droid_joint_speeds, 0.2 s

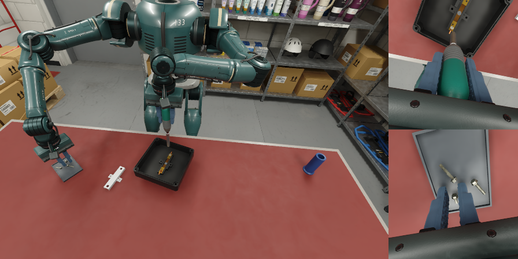R joints 85 48 -122 72 -81 55 -34, 505 -376 19, 0 0 -100, 82 -57 0, 14. L joints 85 23 -78 98 -93 101 73, 444 56 255, 0 0 -100, 0 -100 0, 30. Torso joints 413. Base. Camera 900 166 677, -70 -2 -71, -7 100 5

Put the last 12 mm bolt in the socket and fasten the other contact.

[0.02, 0.01, 0.00, 0.02, 0.00, 0.01, 0.00, 0.87, 0.00, 0.00, 0.00, 0.00, 0.00, 0.00, 0.00, 1.00, 0.000, 0.000, 0.000, 0.00]
